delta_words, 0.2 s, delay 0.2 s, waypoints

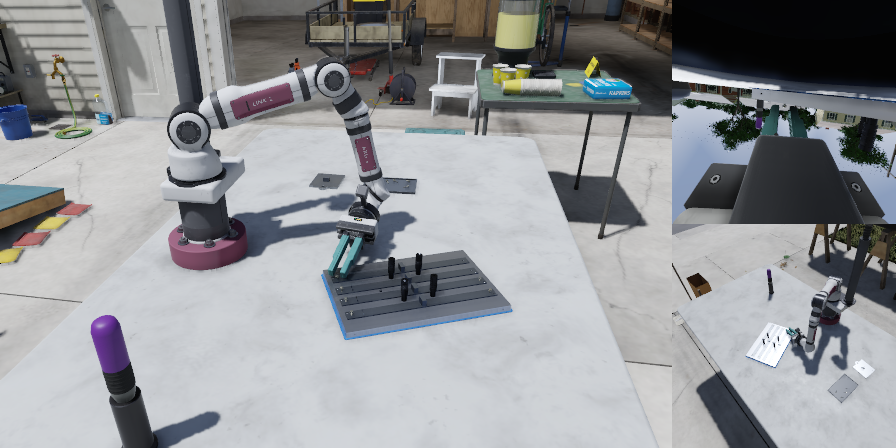R -10 564 882, -35 29 -89, 93 1 -36, 14. Camera 1355, -1 46 89, 100 3 0

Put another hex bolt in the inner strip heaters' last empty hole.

R right 20 up 20 away 20 cw 1 tipright 13
